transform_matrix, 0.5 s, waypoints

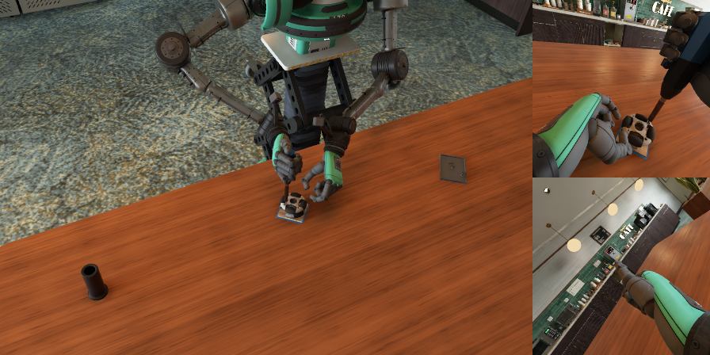R 508 -305 982, 88 47 5, 47 -88 9, 0, tips 65 95 80, 22 47 78, 5 45 77, -11 42 75, -30 52 79. L 462 -273 812, -5 -71 -70, -100 6 1, 12, tips 17 -27 106, 17 -67 108, 6 -43 74, -10 -40 66, -21 -39 60. Base. Camera 1253 -804 1810, -63 32 -70, 44 90 2
right matrix: -0.083 0.467 0.880 0.508 0.052 -0.880 0.472 -0.305 0.995 0.085 0.049 0.982; gripper: 0.000; thumb: 0.065 0.095 0.080; index: 0.022 0.047 0.078; middle: 0.005 0.045 0.077; ring: -0.011 0.042 0.075; little: -0.030 0.052 0.079
left matrix: -0.039 -0.998 -0.048 0.462 -0.703 0.062 -0.708 -0.273 0.710 0.006 -0.705 0.812; gripper: 0.012; thumb: 0.017 -0.027 0.106; index: 0.017 -0.067 0.108; middle: 0.006 -0.043 0.074; ring: -0.010 -0.040 0.066; little: -0.021 -0.039 0.060
base: 0.000 0.000 0.000

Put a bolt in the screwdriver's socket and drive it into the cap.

right matrix: -0.083 0.466 0.881 0.508 0.044 -0.881 0.471 -0.305 0.996 0.078 0.052 0.990; thumb: 0.064 0.096 0.080; index: 0.022 0.048 0.076; middle: 0.005 0.046 0.075; ring: -0.011 0.043 0.073; little: -0.030 0.053 0.079
left matrix: -0.039 -0.998 -0.049 0.462 -0.704 0.062 -0.708 -0.274 0.710 0.006 -0.705 0.812; gripper: 0.013; index: 0.017 -0.066 0.108; ring: -0.010 -0.040 0.065
